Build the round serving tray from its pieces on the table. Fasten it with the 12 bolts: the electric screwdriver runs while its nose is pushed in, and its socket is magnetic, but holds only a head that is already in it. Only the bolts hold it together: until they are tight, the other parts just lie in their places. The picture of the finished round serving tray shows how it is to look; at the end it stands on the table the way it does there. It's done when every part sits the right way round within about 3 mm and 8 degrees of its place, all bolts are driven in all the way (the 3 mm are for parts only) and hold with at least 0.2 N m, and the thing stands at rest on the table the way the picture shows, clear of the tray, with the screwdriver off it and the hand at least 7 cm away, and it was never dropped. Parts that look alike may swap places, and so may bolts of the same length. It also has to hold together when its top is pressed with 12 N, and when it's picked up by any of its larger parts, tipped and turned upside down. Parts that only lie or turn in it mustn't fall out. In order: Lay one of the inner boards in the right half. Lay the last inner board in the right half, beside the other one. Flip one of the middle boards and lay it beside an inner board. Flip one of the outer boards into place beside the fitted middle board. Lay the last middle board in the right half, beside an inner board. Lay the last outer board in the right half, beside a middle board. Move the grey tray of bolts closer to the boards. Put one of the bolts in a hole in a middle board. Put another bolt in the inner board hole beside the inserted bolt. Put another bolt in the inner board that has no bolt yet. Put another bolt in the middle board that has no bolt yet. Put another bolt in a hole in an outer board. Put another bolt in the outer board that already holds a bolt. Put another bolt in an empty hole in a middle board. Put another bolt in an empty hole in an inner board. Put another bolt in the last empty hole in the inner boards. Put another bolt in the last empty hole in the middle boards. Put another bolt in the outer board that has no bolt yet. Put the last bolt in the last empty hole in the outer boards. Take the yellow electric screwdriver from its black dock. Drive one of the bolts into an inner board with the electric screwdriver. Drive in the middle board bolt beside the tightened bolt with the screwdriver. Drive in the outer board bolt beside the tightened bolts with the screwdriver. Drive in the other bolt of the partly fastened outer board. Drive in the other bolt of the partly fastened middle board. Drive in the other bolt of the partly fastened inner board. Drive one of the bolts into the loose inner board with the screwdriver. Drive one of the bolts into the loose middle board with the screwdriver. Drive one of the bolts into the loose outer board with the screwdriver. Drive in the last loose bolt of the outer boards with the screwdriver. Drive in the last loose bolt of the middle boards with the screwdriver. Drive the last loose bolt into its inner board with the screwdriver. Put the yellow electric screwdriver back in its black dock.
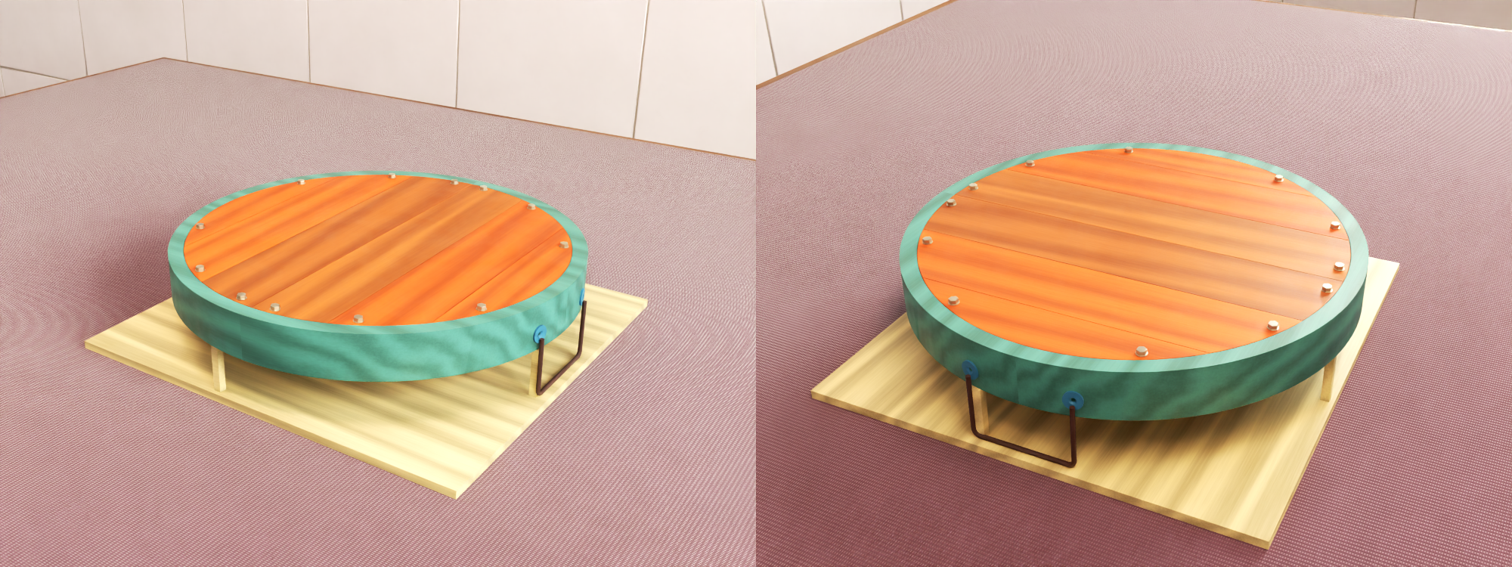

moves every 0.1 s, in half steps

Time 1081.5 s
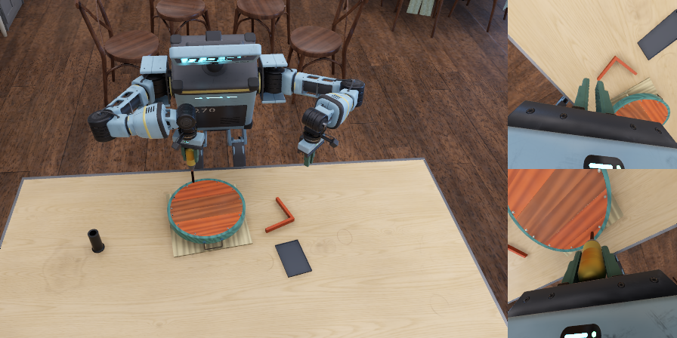C546 R444820570501600500402501519035e367779572 L558815563500600500436500423013e602775625

R467510493
R480512495
R492512500
R498504501
hold
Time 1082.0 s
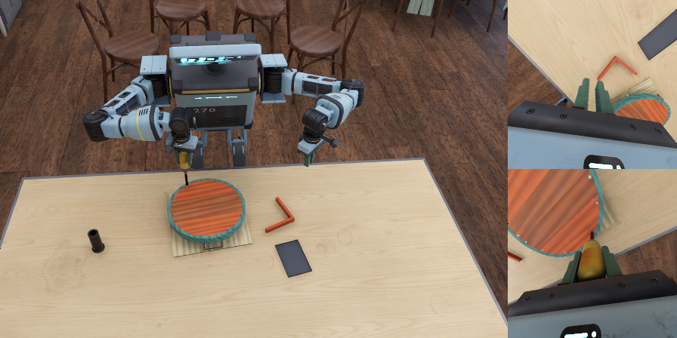C546 R438823570501600500402501519035e362781574 L558815563500600500436500423013e602775625

hold
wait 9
R498500501
R498502501
R498502501
R500504500
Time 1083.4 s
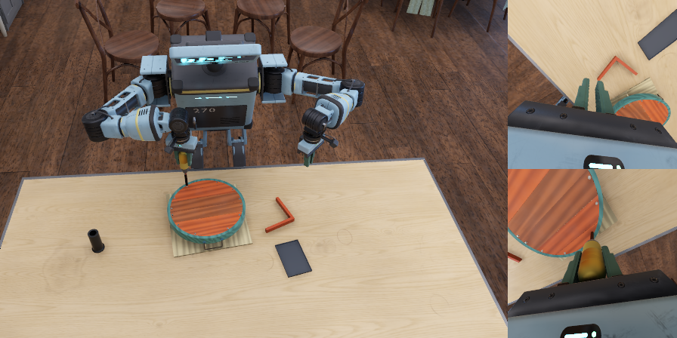C546 R438823570501600500402501519035e361781575 L558815563500600500436500423013e602775625

R500504500
R501506502
R500510500
R500514500
R500516500
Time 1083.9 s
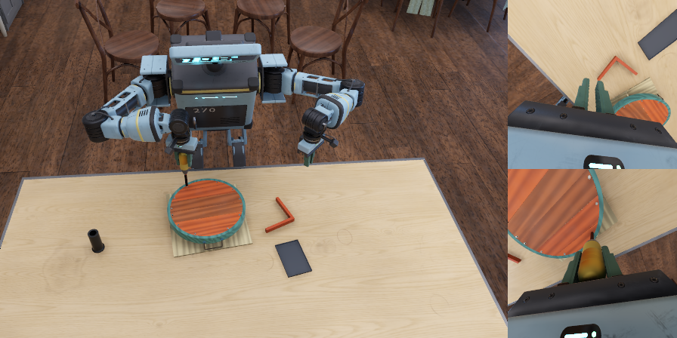C546 R438825570501600500402501519035e361782575 L558815563500600500436500423013e602775625

R501516502
hold
hold
hold
hold
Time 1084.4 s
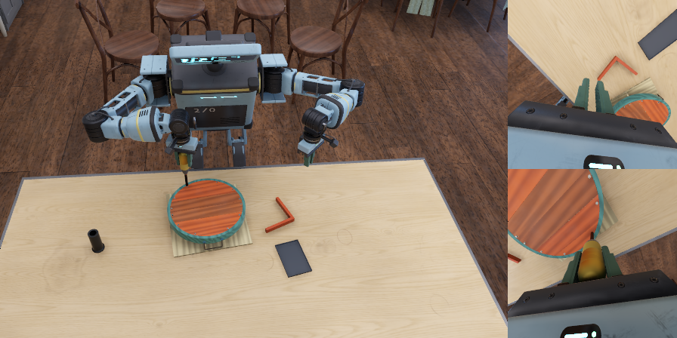C546 R438825570501600500402501519035e361782575 L558815564500600500436500423013e602775625

hold
hold
R500514500
hold
R500510500
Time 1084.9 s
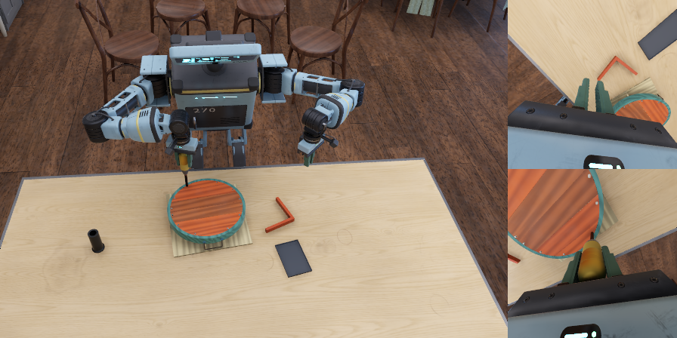C546 R438826570501600500402501519035e361783575 L558815564500600500436500423013e602775625

hold
hold
hold
hold
R500510500
